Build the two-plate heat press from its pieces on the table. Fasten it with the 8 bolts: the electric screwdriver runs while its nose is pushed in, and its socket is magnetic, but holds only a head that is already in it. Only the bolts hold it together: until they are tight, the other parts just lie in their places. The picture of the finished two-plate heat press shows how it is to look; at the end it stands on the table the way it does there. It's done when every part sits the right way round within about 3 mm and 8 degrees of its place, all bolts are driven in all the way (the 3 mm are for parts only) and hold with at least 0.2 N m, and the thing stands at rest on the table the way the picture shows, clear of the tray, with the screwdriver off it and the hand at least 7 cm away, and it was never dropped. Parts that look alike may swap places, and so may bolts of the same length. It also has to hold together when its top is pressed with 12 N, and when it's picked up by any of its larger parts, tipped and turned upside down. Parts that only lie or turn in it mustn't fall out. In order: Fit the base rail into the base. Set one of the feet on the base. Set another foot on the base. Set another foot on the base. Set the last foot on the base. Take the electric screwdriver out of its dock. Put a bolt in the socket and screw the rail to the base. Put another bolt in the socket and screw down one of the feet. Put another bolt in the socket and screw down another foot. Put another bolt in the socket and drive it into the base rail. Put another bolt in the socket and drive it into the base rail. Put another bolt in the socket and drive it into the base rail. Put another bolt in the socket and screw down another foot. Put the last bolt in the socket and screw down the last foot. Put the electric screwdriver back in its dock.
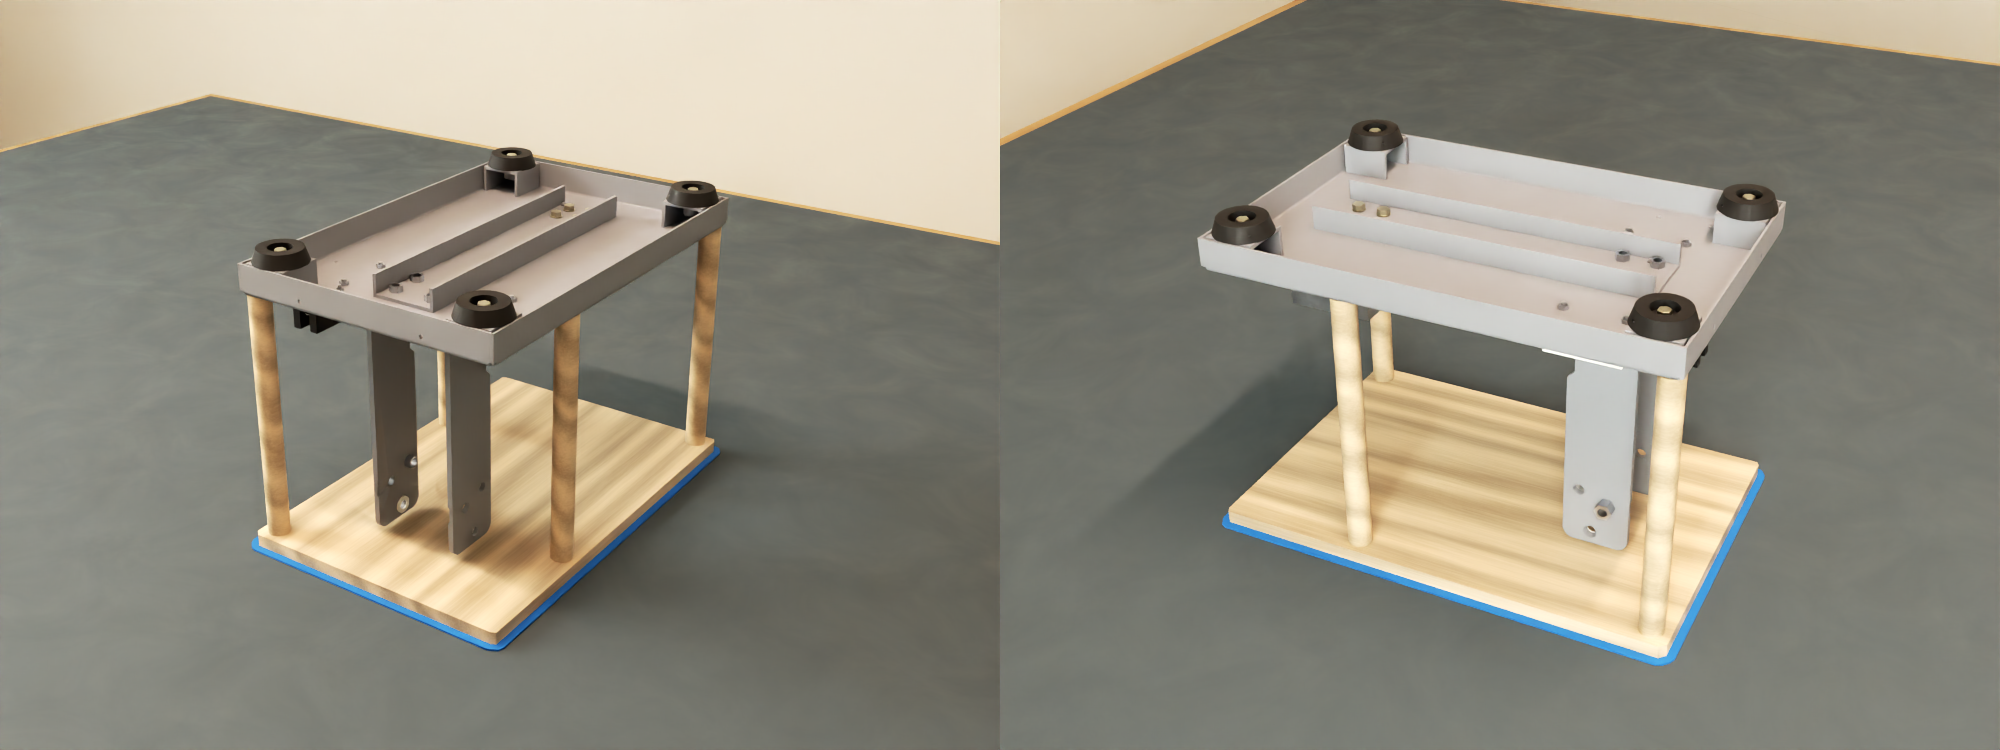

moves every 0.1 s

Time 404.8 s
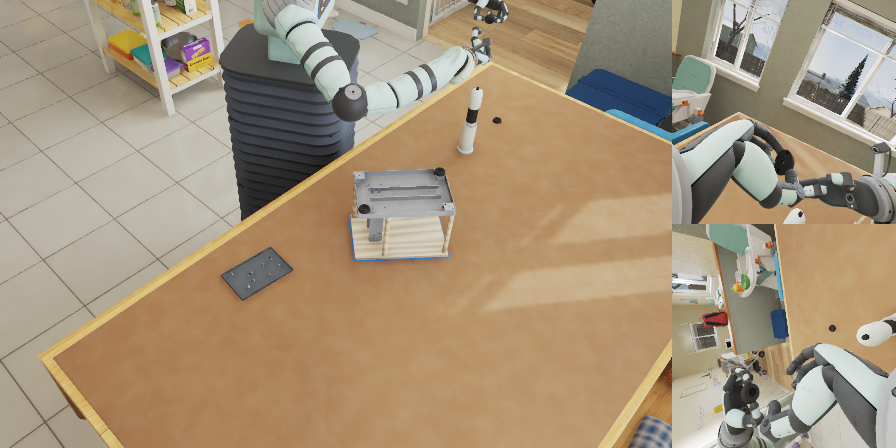C546 R597700621521467592555581517025t514513590i513565591m505536562e506702548 L602695631477534409403500525013t514479591i514443591m505463557e561710739

hold
hold
hold
hold
hold
R499498501
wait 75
R500497503
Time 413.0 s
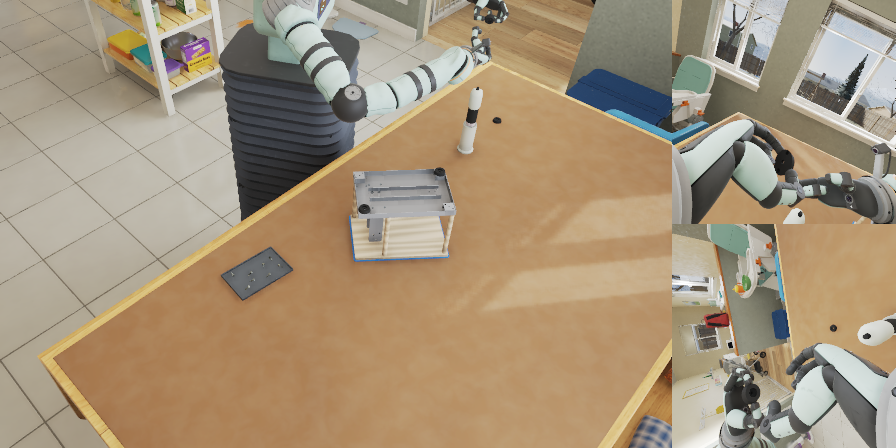C546 R597700622522466591556581517025t514513590i513565591m505536562e506703548 L602695631477534409403500525013t514479591i514443591m505463557e561710739

R502495507
R505492512500501500500
R508490517500502501500
R508490518
R505492515499501500500
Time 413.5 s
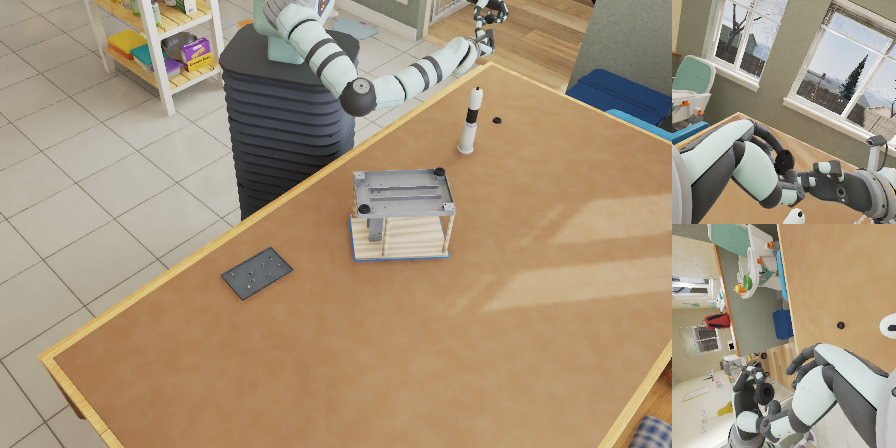C546 R601696628524466591556581516025t514513590i513565591m505536562e512700551 L602695631477534409403500525013t514479591i514443591m505463557e561710739

R503493512
R502494511
R501495510
R501495509
R501496507
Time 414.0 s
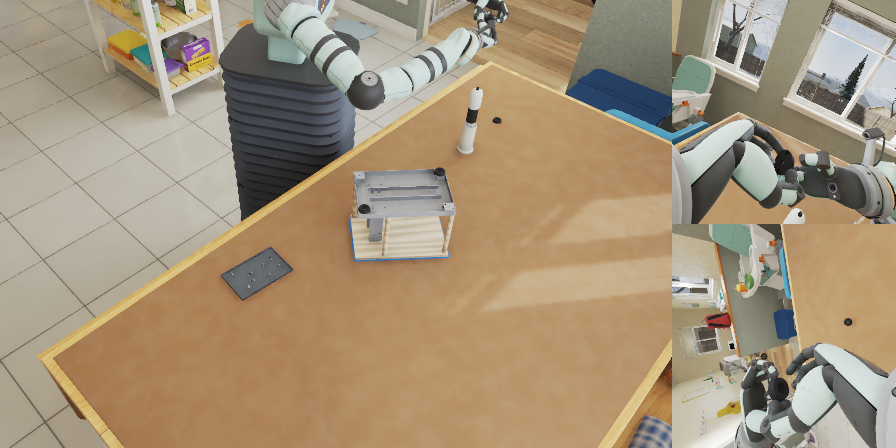C546 R603694634524466591556582516025t514513590i513565591m505536562e516697553 L602695631477534409403500525013t514479591i514443591m505463557e561710739

hold
hold
hold
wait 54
R498498502
R498498503501501500500t500501500i500499501
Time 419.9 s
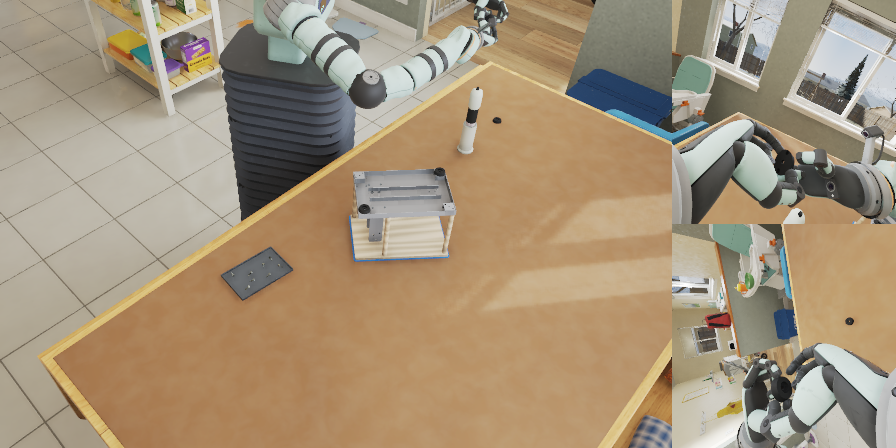C546 R603694635524466591556582515025t514513590i513565591m505536562e516696553 L602695631477534409403500525013t514479591i514443591m505463557e561710739

Rt500504500i500496501
R498499501
Rt500504500i500495500
Ri500495500
Ri501495500
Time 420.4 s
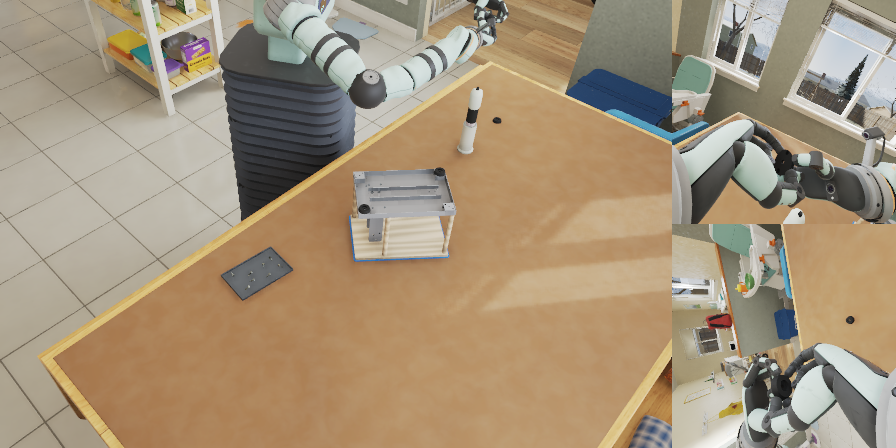C546 R603694635525465590556581516019t513517590i514561592m505536562e516696553 L602695631477534409403500525013t514479591i514443591m505463557e561710739

Rt501502500i501495500
Rt501503500i501495500
Rt501504500i501495500
Rt500501500i500498499
Rm500500498
